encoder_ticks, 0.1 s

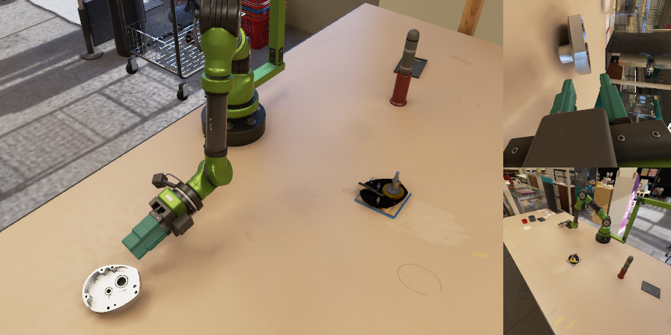R joints 52 43 -3 125 -154 73 55, 160 -468 60, -11 -94 -31, 10 -32 94, 34. Camera 749 -820 841, -48 57 -66, 77 64 0
2639,2536,2012,3473,290,2882,2671,34

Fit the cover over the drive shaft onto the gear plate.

2636,2552,1998,3458,285,2869,2687,34
